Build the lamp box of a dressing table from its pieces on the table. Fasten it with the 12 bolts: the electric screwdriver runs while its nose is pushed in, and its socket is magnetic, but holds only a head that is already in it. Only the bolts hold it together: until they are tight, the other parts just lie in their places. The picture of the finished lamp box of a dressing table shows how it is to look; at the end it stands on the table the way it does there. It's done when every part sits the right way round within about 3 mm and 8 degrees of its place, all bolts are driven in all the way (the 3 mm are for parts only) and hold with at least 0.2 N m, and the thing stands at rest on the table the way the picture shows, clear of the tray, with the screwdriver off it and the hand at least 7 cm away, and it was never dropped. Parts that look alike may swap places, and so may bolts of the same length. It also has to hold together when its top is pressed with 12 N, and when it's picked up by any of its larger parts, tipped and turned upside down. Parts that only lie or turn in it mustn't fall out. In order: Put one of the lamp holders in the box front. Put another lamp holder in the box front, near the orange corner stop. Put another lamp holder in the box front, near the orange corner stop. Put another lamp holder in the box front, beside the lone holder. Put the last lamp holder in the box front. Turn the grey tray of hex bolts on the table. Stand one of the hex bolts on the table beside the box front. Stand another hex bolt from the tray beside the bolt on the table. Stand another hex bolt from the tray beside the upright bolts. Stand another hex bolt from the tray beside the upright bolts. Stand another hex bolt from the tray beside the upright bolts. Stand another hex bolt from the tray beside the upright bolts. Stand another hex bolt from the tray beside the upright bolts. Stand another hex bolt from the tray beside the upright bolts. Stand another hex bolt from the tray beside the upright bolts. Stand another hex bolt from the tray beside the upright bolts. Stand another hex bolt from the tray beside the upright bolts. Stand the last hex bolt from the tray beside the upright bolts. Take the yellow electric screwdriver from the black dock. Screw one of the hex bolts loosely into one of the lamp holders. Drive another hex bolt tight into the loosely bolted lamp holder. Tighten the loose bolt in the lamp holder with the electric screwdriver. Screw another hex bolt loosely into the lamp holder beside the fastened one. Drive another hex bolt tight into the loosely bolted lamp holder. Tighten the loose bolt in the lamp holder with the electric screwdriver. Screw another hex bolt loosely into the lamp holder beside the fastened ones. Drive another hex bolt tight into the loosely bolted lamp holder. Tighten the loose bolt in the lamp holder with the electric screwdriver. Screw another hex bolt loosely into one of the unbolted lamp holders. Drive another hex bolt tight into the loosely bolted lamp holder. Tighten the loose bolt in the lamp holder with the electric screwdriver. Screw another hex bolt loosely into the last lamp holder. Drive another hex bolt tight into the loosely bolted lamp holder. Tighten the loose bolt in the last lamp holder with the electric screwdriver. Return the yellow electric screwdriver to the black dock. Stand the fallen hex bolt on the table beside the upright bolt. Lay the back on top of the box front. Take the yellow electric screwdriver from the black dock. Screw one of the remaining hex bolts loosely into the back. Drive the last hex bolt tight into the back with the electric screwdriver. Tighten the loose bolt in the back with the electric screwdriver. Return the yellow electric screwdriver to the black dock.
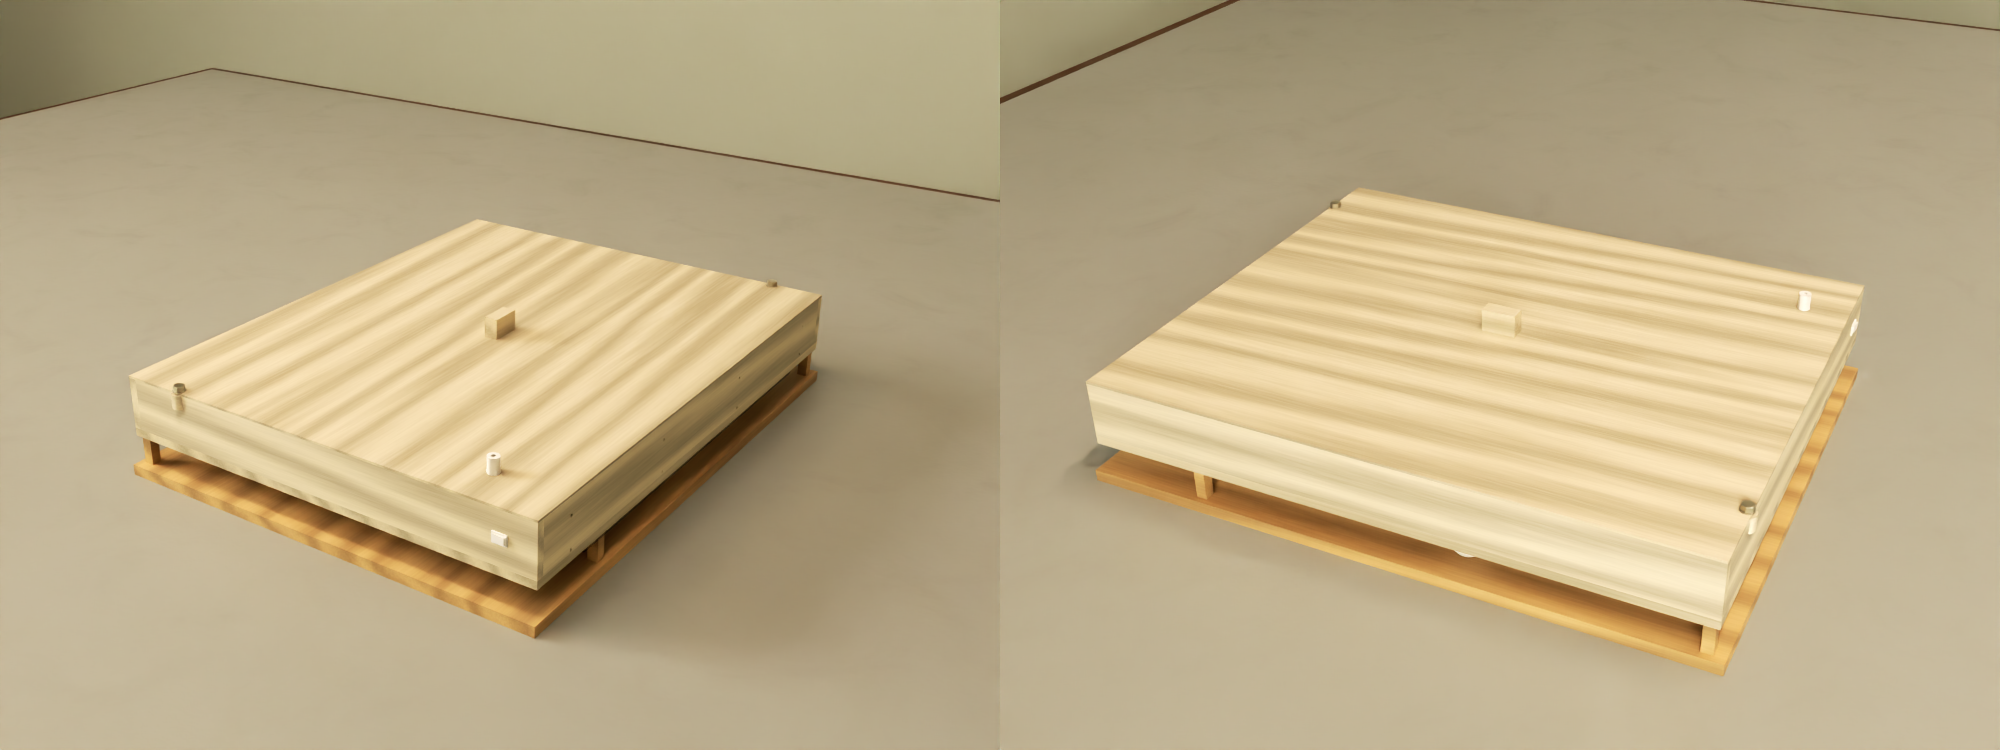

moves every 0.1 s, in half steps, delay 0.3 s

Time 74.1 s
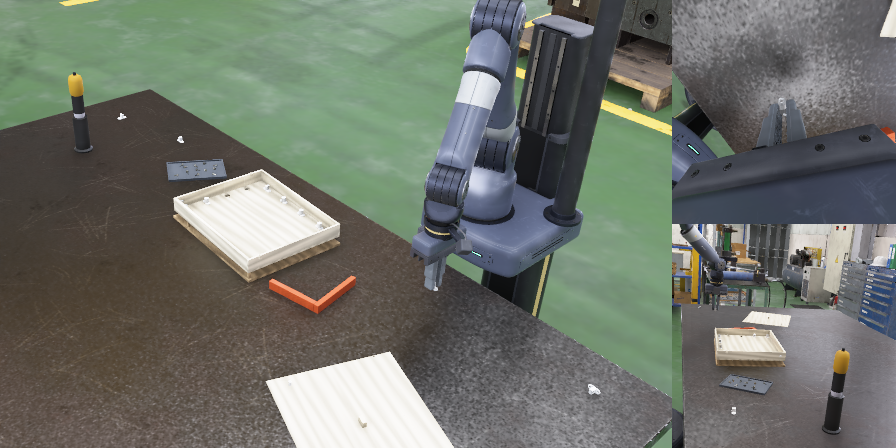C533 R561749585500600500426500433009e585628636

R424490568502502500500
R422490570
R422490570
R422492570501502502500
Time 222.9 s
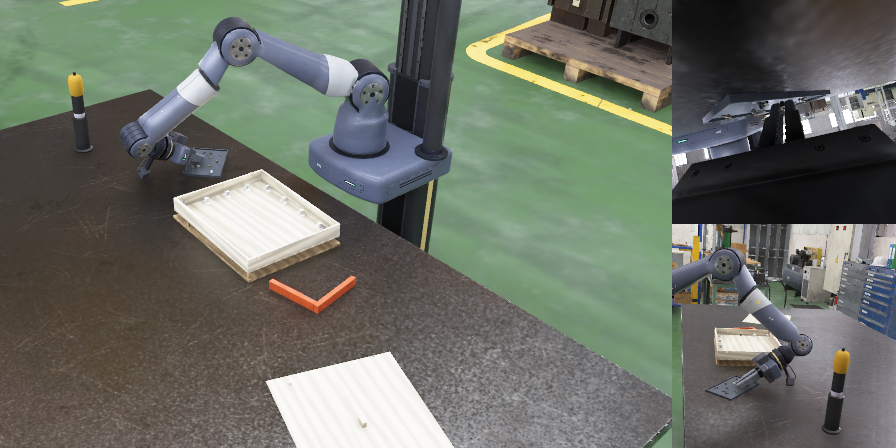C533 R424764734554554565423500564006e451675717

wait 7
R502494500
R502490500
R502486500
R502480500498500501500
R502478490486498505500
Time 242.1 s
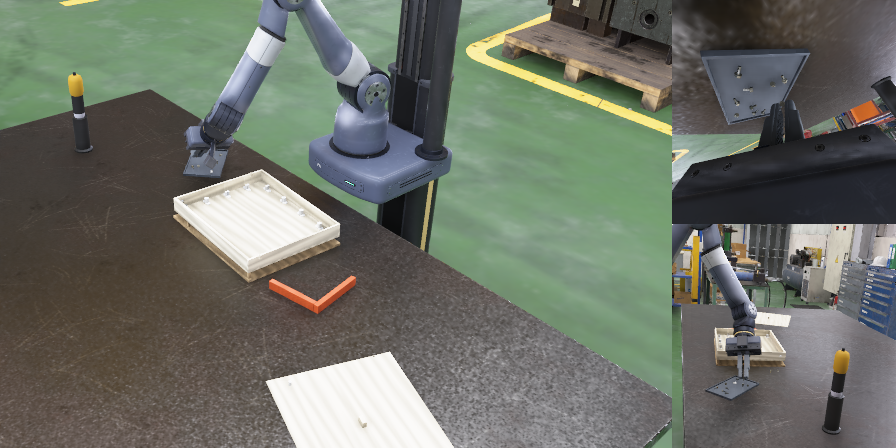C533 R422758728462576553411484458006e480640717

R508502449450532492500
R509504447449534492500
R509502447450534492500
R509504445450534492500
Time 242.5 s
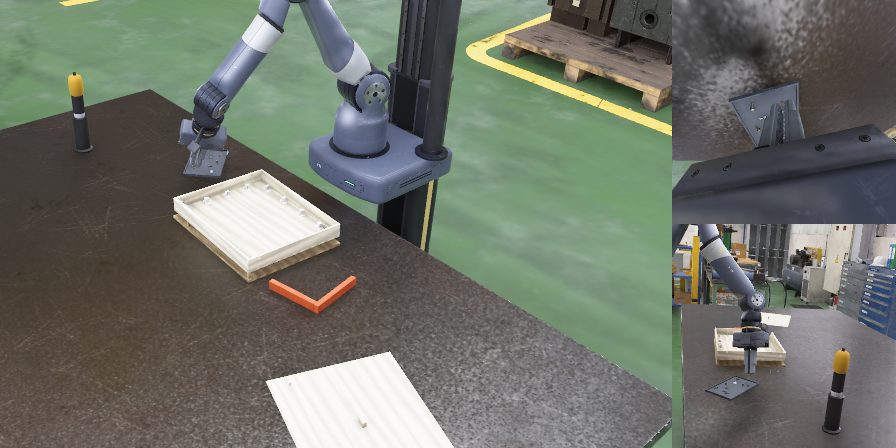C533 R424758716476592530403479489006e483636722

R510506443452534493500
R509510447458532494500
R508512457465528494500
R507516471477520494500
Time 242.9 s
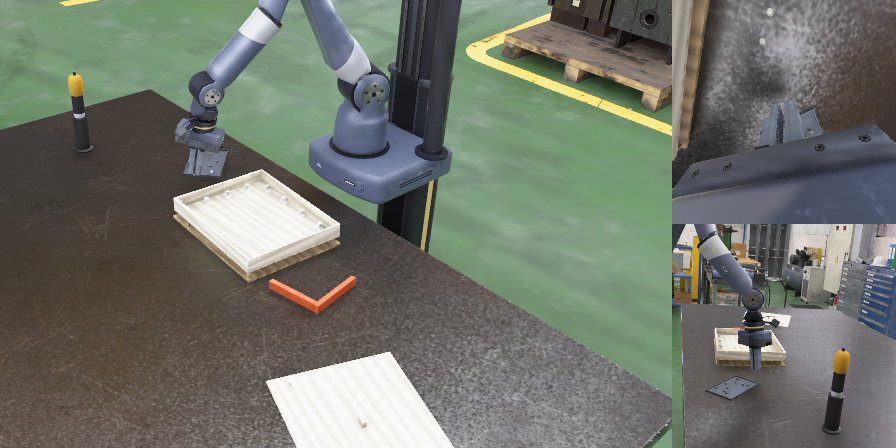C533 R426759704485599499403486521006e483635726

R506518483486512497500
R506518491495506497500
R502516499
R502510500498500500500
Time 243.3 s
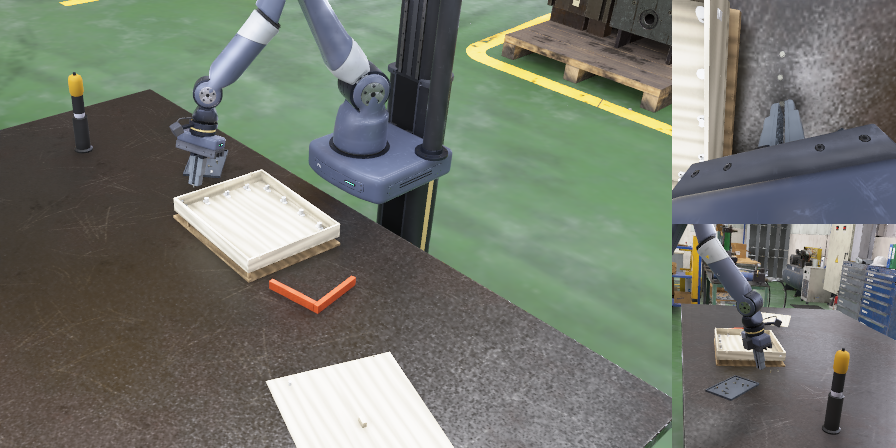C533 R427761694486596476410498542006e481636726

R501506502
R501504502
hold
hold
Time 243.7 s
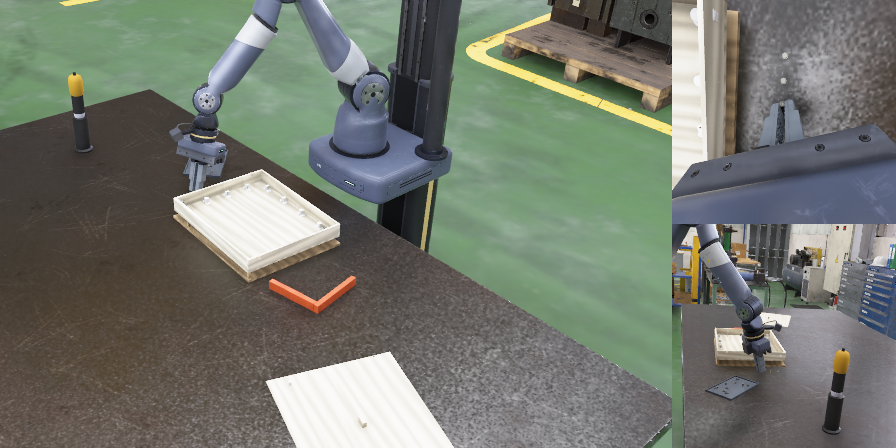C533 R427765693487596474411500545006e478638725

hold
hold
R500500500500500500510
hold
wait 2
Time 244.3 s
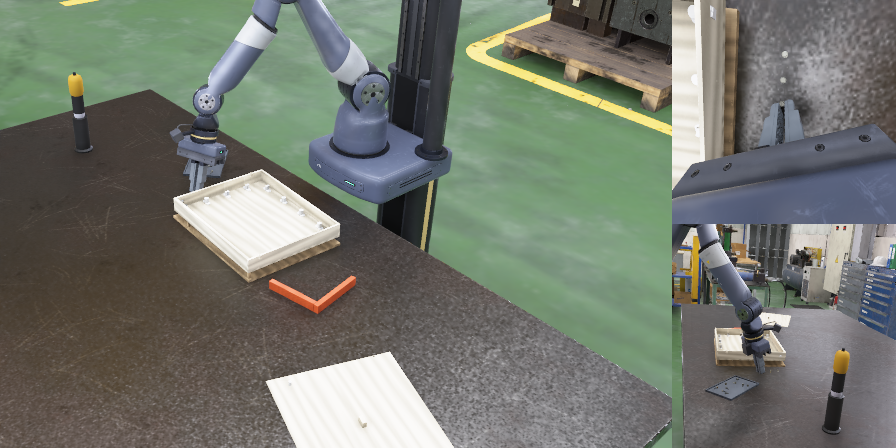C533 R427765693487596474411500545006e478639725

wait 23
R502498500
R501494502
R501484502500502500504
R502472507499504498500
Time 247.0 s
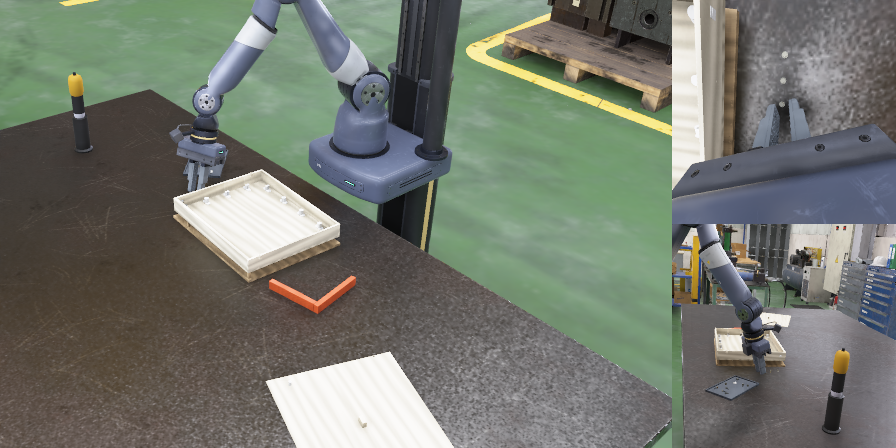C533 R427766693487596474411500545016e478639725

R505468514496514493500
R505476524494532484500
R505486532490548473500
R506490534489552469500
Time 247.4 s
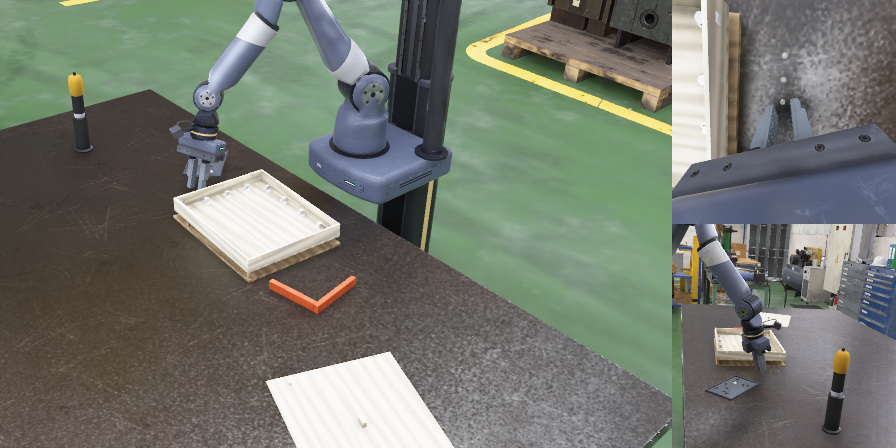C533 R427762693487596474411501546020e480637726

R506494536491552469500
R506496534491550469500
R507496532491550467500
R506496534492550465500
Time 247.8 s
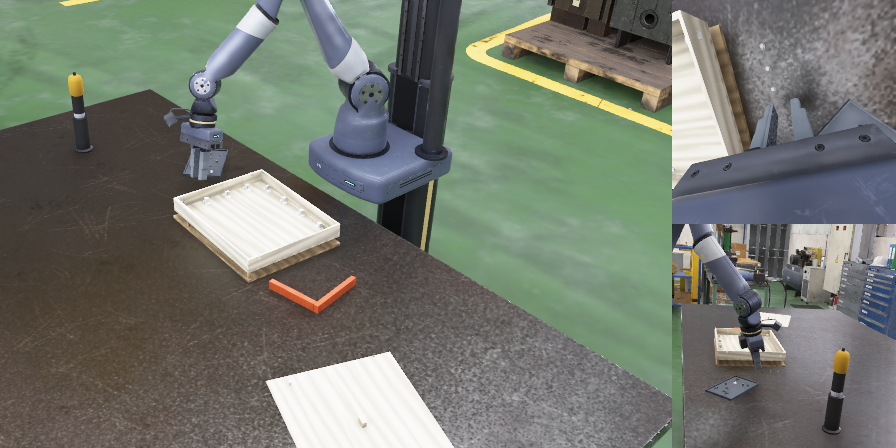C533 R429759700495595470432519571020e480635731

R506496534492548465500
R507498532491548467500
R507498532492548465500
R506498534492548463500
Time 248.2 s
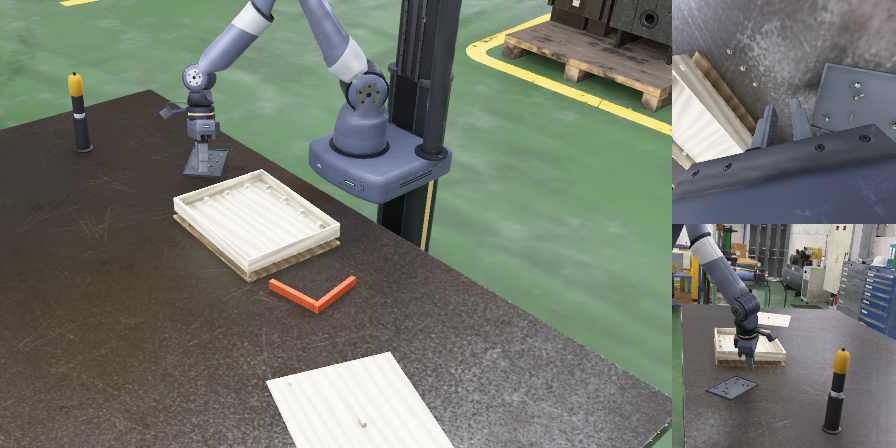C533 R430758707506593464470536588020e477637737

R506500534492546463500
R506498534490546463500
R507498532490544463500
R507498532491544461500
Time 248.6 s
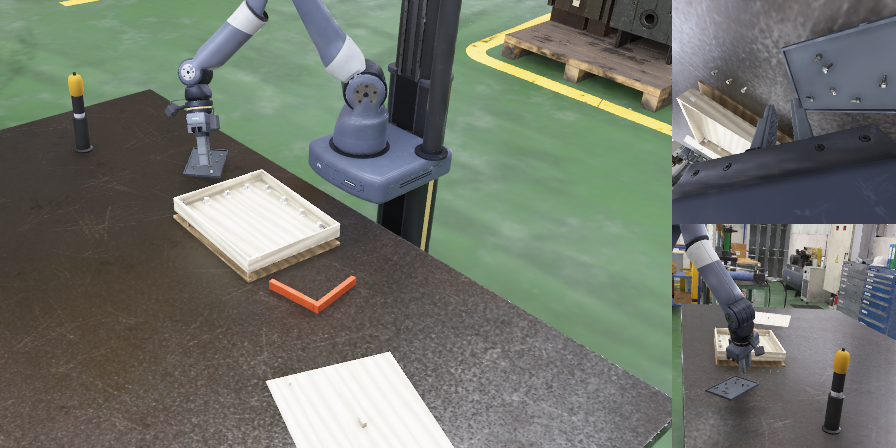C533 R431757714515588454514544589020e474639743

R506500534491542459500
R508500535491542459500
R509500533489542458500
R507500532488540456500
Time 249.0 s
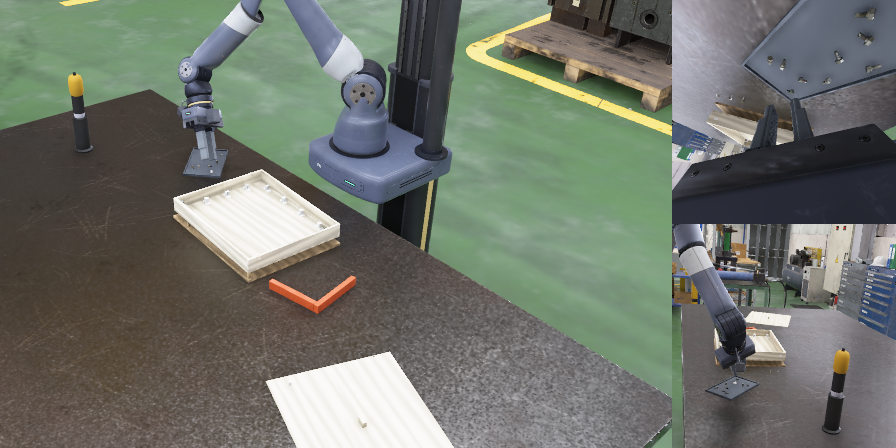C533 R432757722521578442555539573020e469643751

R507504531488536456500
R506508528489532460500
R505510524491526467500
R503510513495514480500
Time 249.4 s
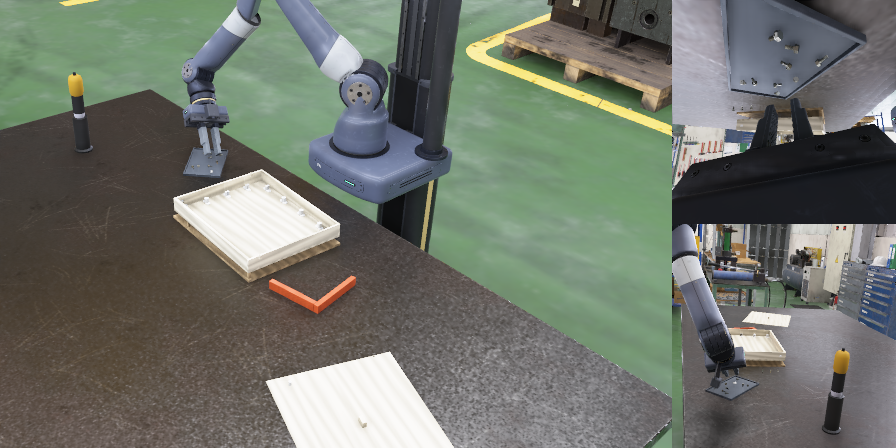C533 R434757729524565428585521548020e465648761

R503506505498506491500
R502502500
hold
hold
